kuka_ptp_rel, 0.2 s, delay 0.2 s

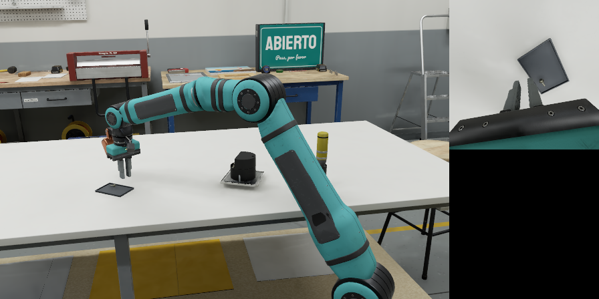R joints -48 28 78 -1 70 14, 644 650 48, 6 3 -100, -57 82 -1, 16. Camera -814 509 607, 94 -15 -32, -16 -99 -2

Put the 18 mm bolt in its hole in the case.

PTP_REL {A1 -0.43, A2 1.69, A3 -2.47, A4 0.37, A5 2.01, A6 -5.52}
